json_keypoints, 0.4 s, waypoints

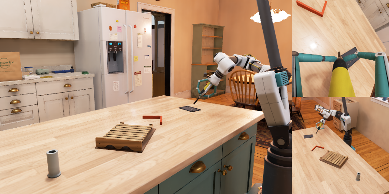R 558 -84 126, 62 8 -78, 34 -92 18, 21, tips 0 -17 166, 13 7 166, -16 8 166. Base. Camera -234 1285 446, 67 -71 -20, -73 -69 -1
{"arm": {"points": [482.9, -93.3, 219.5, 550.7, -65.4, 122.4, 564.4, -102.8, 129.7], "thumb": [0.0, -17.3, 166.0], "index": [12.9, 7.1, 166.2], "middle": [-16.1, 7.8, 166.0]}, "base": [0.0, 0.0, 0.000]}

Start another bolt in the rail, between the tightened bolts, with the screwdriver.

{"arm": {"points": [543.8, -222.1, 197.0, 599.1, -162.0, 108.1, 606.0, -185.6, 100.2], "thumb": [0.0, 4.6, 150.8], "index": [-3.2, -2.7, 154.2], "middle": [9.9, -13.1, 141.0]}, "base": [0.0, 0.4, 0.001]}
